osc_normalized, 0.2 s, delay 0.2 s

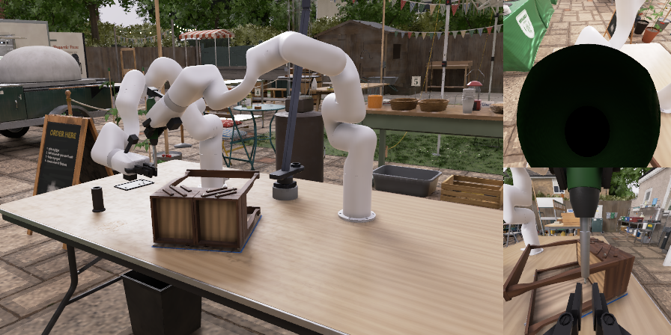R 480 -227 179, 0 99 -13, 100 0 0, 13. L 478 -188 320, -7 -77 -63, -100 9 0, 29. Camera 1466 958 544, -77 -59 -23, -60 80 -3

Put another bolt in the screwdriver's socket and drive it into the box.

[-0.123, -0.208, -0.039, -0.138, 0.355, -0.073, 0.64, 0.087, 0.206, 0.005, -0.006, 0.006, 0.039, 1.00]
